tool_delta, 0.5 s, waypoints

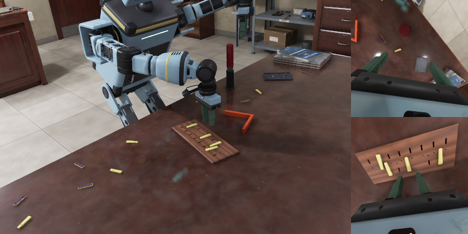R 77 648 1132, 0 100 0, -47 0 88, 35. L 300 438 1616, -1 100 0, 29 0 96, 110. Base. Camera 731, -4 48 88, 100 8 0

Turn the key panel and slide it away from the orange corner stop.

R501500513500500500494 L500500500 B500500500
